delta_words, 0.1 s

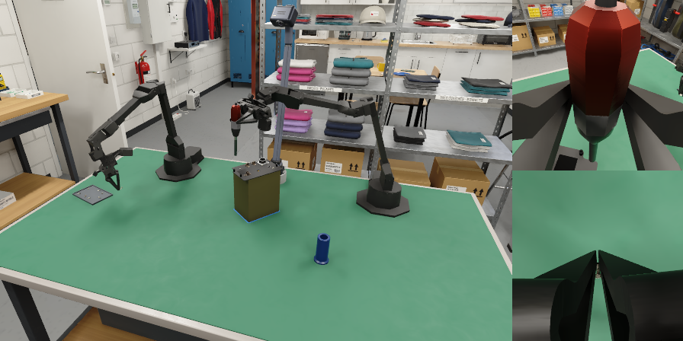R -551 673 1173, 30 95 -4, -41 17 90, 2. L -70 377 1124, -70 32 -64, -68 -2 73, 33. Camera 1507, 0 45 89, 100 0 0

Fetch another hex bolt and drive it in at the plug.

R left 40 down 9 away 12 ccw 2 tipleft 5 close 2 L tipaway 0 close 10
